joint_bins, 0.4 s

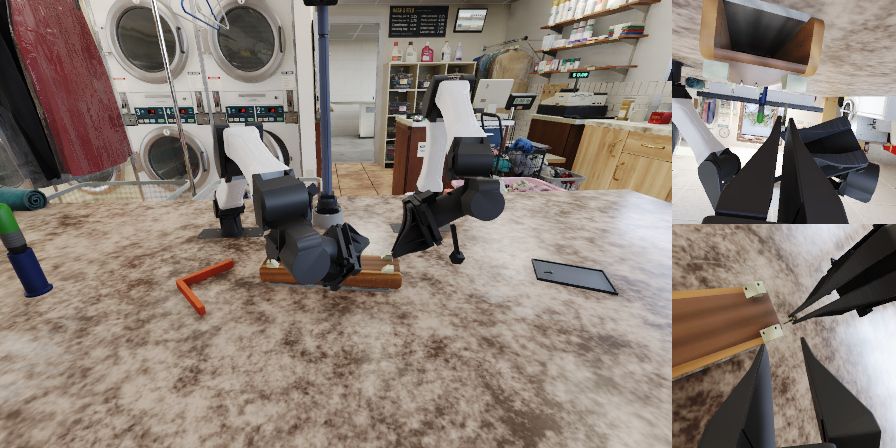R joints 28 52 54 68 28 37, 390 58 882, -37 81 -46, 29 57 76, 28. L joints 5 8 117 42 27 -78, 372 140 850, 3 -89 -45, 100 1 4, 6. Camera 922 -11 1167, -91 4 -41, 5 100 -1

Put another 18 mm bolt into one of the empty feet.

128 128 128 128 128 128 95 129 130 131 122 124 130 12
